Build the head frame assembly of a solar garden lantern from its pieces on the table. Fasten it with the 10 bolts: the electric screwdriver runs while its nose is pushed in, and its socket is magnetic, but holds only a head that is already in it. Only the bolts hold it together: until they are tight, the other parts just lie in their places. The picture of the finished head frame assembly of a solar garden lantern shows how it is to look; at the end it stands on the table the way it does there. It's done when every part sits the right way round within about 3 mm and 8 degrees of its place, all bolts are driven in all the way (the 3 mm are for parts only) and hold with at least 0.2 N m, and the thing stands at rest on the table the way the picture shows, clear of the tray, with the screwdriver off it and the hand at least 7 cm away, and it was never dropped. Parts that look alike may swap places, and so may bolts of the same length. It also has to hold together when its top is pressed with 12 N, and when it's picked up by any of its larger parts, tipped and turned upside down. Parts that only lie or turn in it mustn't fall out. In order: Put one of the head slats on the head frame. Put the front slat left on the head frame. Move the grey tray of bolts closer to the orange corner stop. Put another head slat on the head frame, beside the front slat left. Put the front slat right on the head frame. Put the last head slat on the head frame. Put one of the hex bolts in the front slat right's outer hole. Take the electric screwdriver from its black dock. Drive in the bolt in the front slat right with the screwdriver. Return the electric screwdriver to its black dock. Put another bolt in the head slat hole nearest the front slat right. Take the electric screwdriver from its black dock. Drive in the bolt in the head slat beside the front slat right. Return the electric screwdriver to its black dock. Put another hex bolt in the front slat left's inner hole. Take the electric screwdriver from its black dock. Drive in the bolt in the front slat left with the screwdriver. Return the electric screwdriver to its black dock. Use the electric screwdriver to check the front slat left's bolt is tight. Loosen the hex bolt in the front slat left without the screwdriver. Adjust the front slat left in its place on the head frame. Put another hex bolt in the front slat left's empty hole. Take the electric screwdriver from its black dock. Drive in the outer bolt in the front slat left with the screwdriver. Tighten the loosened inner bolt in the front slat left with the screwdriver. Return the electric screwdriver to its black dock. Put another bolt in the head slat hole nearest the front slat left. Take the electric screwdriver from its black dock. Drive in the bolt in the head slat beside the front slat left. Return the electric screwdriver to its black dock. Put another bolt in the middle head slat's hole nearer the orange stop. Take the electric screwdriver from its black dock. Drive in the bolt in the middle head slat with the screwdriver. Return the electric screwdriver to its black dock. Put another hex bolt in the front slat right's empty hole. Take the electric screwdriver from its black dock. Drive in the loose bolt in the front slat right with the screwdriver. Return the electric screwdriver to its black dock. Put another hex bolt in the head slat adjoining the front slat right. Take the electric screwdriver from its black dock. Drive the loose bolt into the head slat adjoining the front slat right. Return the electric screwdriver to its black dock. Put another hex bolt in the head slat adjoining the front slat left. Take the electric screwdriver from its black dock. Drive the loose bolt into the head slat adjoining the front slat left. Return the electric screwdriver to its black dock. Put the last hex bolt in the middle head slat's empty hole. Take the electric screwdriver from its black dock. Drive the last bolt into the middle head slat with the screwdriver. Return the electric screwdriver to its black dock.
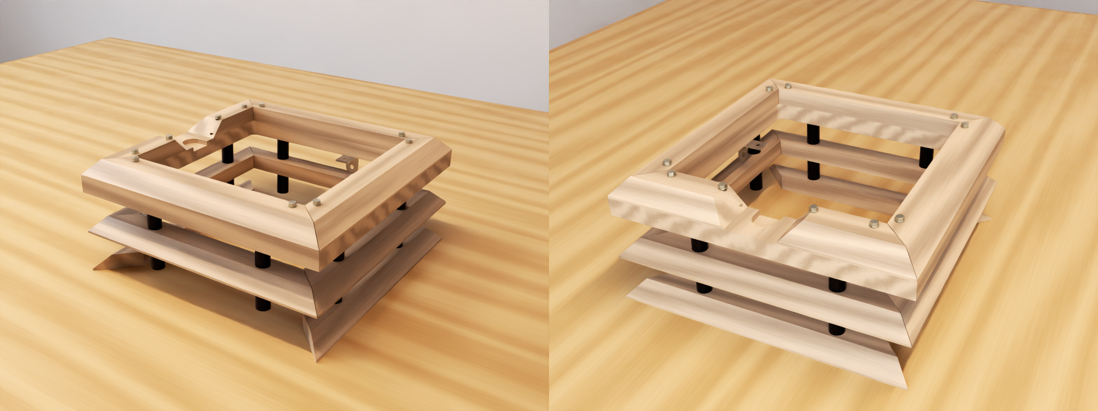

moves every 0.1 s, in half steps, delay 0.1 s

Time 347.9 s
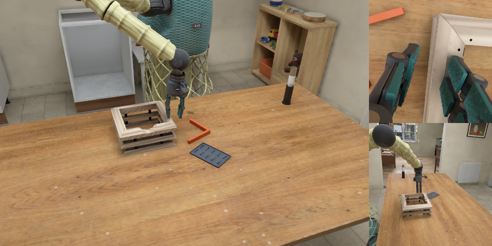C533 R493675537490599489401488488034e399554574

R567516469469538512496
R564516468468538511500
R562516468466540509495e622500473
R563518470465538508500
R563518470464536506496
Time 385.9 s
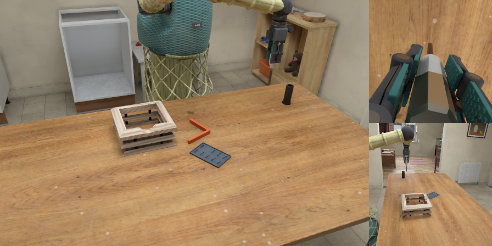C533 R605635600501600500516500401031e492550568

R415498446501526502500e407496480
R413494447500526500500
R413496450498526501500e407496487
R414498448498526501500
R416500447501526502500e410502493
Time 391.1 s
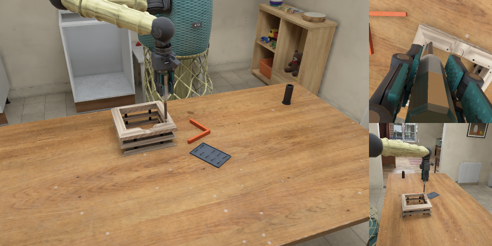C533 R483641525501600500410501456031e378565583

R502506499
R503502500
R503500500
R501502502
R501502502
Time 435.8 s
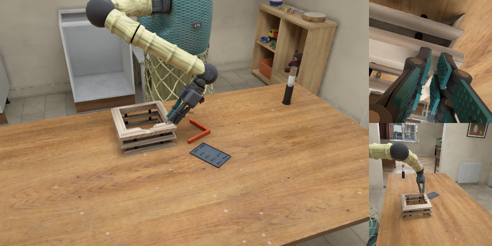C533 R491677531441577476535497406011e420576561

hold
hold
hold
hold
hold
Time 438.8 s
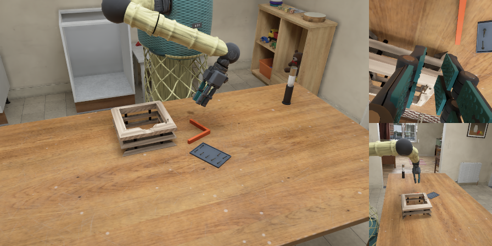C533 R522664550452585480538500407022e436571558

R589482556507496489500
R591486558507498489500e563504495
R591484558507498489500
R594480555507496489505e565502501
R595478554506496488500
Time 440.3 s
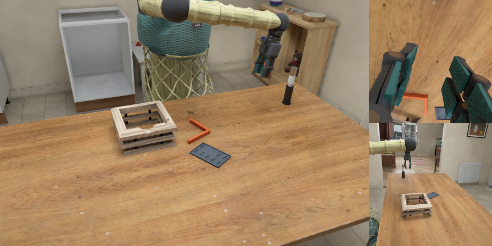C533 R596650594480598492546502411046e493572563

R591480558506496488503
R591482558506496488500e570504529
R591482558504496489500e568508530
R588482555504498489500
R583482551504498489504e559504532
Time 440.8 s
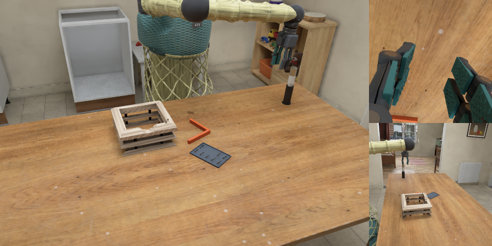C533 R620644610490599496550502413049e512573570

R573484546504498489500
R563490539502498490500e544508526
R552492533502498490500
R541500526502498493503
R535512521501498494500e525514515
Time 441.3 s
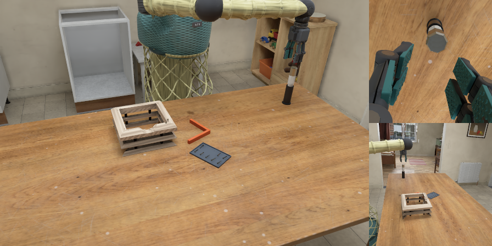C533 R638641621498600500551501414056e526574578

R524532514
R512552506500500497500
R502564499e502538499
R499572498
R500574500500500500503e503544497
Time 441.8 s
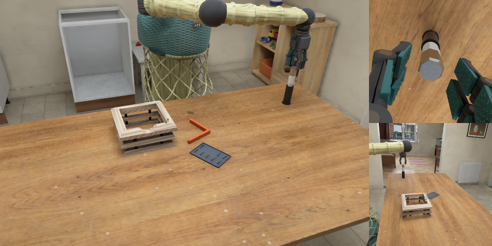C533 R642654623500600500552500414056e530580581

R501564502
R498558504500500500490
R497550503e500530500
R500534500502500499494
R500520500
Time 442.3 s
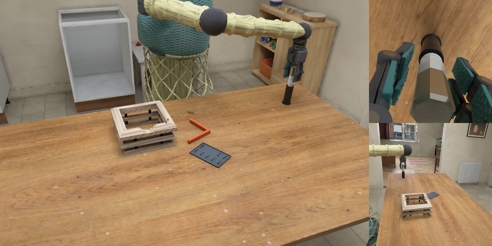C533 R642670623499600500552500414046e532589581

R502506499499500498500
hold
hold
hold
hold
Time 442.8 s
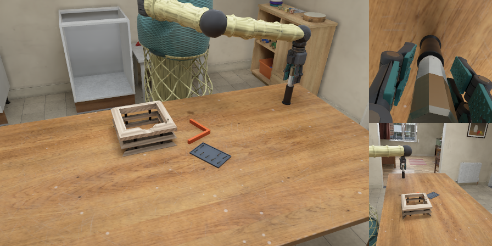C533 R642671623500600500552500414047e532591581

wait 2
R498500501500500500460
R498500501500500500460
R500500500500500500460
R500500503501498502490
R500500503501500502490
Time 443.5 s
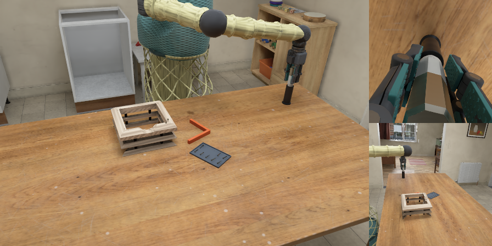C533 R642671623500600500552500414031e531591581

R500500503500500500490
hold
hold
hold
hold
hold
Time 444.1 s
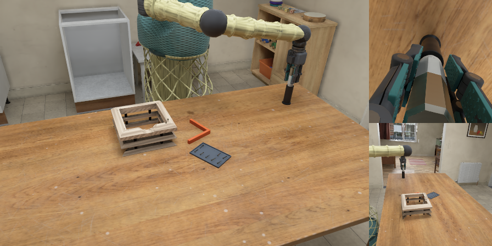C533 R642671623500600500552500415031e532591581

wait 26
R498498501
R498490501
R500476500
R500456500e497480500
R500438500
R499420498e494460499
R500406497
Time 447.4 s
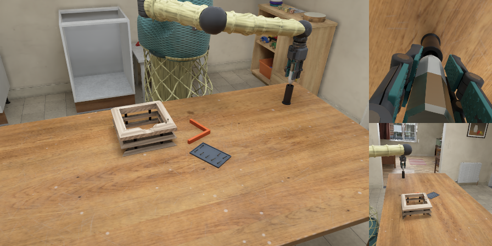C533 R642664623500600500552500415031e531587581

R500410500e496456501
R497414500
R489428493e486464496
R475442485
R457462476
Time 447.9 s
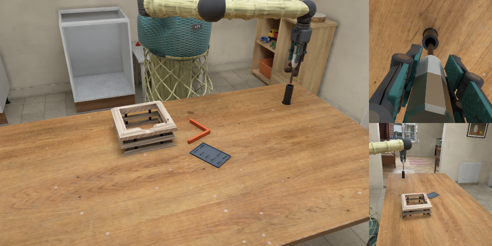C533 R641641622500600500552500415031e528575580

R441480465501498502500e443490464
R429492457
R421496450e421500456
R415496446500498500500
R411494444e406502457
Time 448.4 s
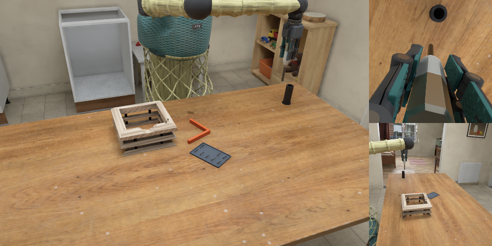C533 R625636612500600500553500415031e512571571

R409494445501498502500
R408496446e405502466
R410496446501498502500
R410498446e405504474
R409498445501498502500
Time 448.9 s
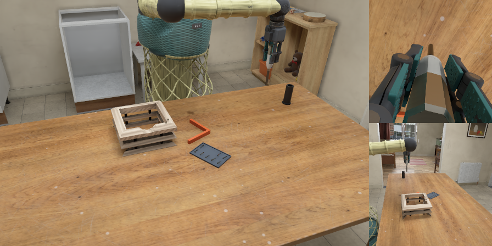C533 R598635596501600501555500416031e481571560

R408496443e399504484
R409496445500498503500e400506488
R409496445
R408496446501498502500e398504495
R408498446
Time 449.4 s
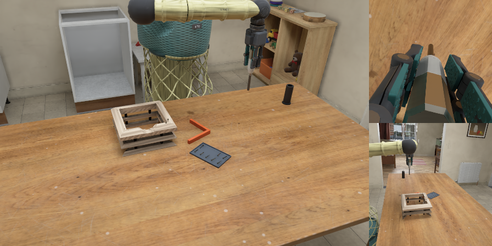C533 R576635583500600501556501417031e459572557

R409502445500498500500e400512504
R412498445
R412496448501498502500e406510511
R410492449
R410498449500498503500e410510519
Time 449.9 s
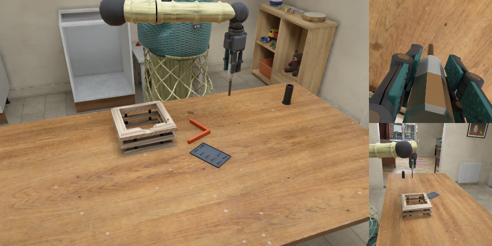C533 R552635568500600502557501418031e432575558

R410496446
R409498445500498500500e412512525
R408494443500498500500
R410496446501498502500e420512529
R413496447
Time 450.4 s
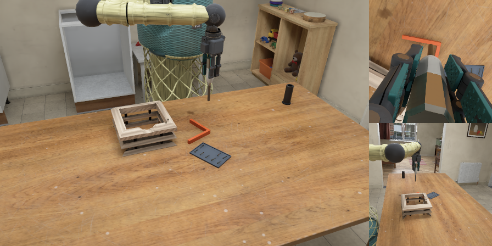C533 R527634553500600502559502419031e407577565

R413496447500498500500
R413496447e431512533
R414498448498498501500
R419500450
R427500454501498502500e453512528
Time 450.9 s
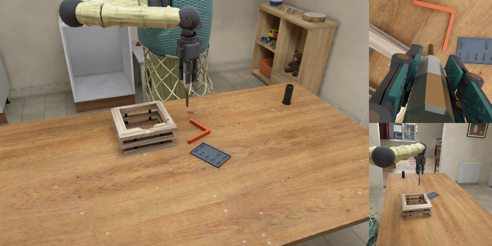C533 R503634539500600503560502420031e388580574

R436498462
R446504469
R460510476498498501500
R476520486
R491524495
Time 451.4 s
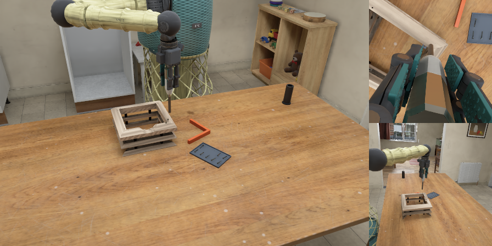C533 R486636529500600503561503421031e378582580

R497518500
R500508500
hold
R501498502
hold
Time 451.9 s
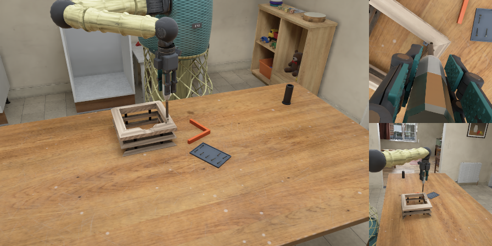C533 R485641528500600503561503421031e378583580

hold
hold
hold
hold
hold
R501496502
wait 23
R501498502
R503502503
R504506505
R505506503
R504504502
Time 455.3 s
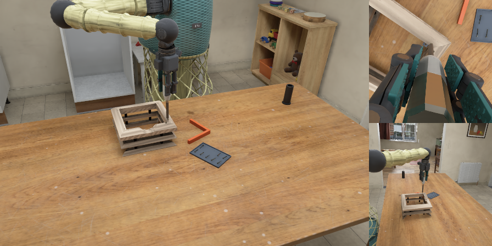C533 R485642528500600503561503421031e378584580

R503504503
R501502502
R501500502e500508500
R501500502
R501502502
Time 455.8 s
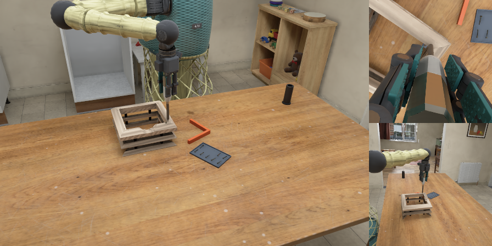C533 R485643528500600503561503421031e378584580

R501502502
R500502503
R500504503
R501508502
R501508502
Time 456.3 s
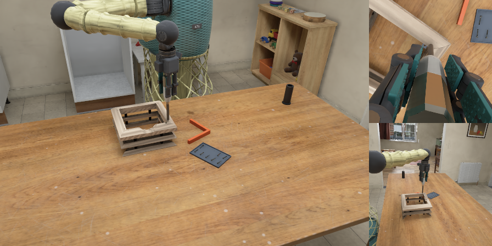C533 R485644528500600502561502421031e378585580

R501508502
hold
hold
hold
R500508500
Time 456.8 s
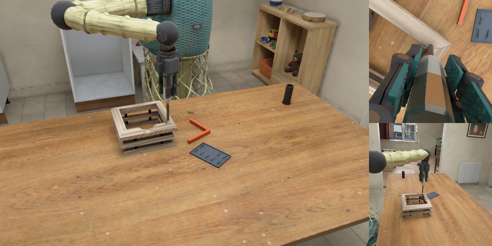C533 R486644528500600502561502421031e378585580

hold
hold
hold
hold
hold
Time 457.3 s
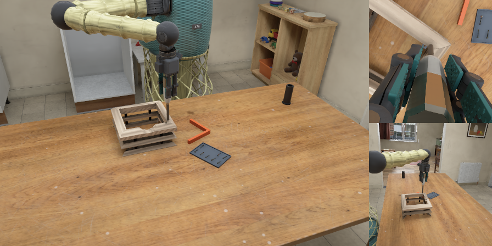C533 R486644528500600503561502421031e378585580

hold
hold
R501508502
hold
hold
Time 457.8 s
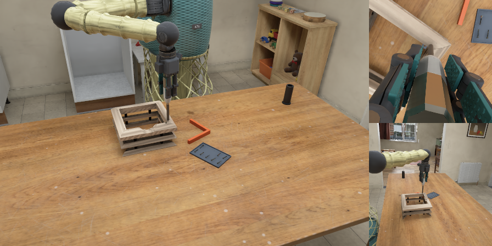C533 R486645528500600503561502421031e378585580

hold
hold
hold
hold
hold
